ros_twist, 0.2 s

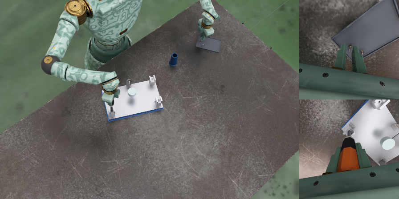R 501 -355 208, 0 -1 -100, -54 84 -1, 30. L 447 388 40, 0 0 -100, 96 -27 0, 14. Base. Camera 1129 -754 1795, -29 31 -90, 65 76 6

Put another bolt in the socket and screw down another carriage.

right_twist: {linear: {x: -0.001, y: 0.000, z: -0.006}, angular: {x: 0.00, y: 0.00, z: 0.00}}
right_gripper: {position: 0.000}
left_twist: {linear: {x: 0.000, y: 0.000, z: 0.000}, angular: {x: 0.00, y: 0.00, z: 0.00}}
left_gripper: {position: 0.014}
cmd_vel: {linear: {x: 0.000, y: 0.000}, angular: {z: 0.00}}
